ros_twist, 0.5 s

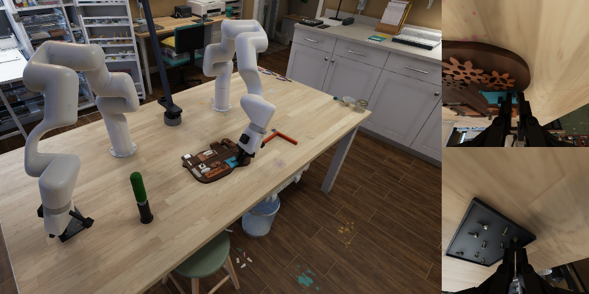R 365 -699 31, -20 -21 -96, 72 -70 0, 2. L 516 40 44, -5 -47 -88, 99 -11 0, 11. Camera 1099 -630 826, -57 53 -63, 66 75 2

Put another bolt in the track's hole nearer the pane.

right_twist: {linear: {x: 0.012, y: 0.089, z: 0.068}, angular: {x: 0.09, y: -0.20, z: 0.11}}
right_gripper: {position: 0.000}
left_twist: {linear: {x: 0.000, y: 0.000, z: 0.000}, angular: {x: 0.00, y: 0.00, z: 0.00}}
left_gripper: {position: 0.011}
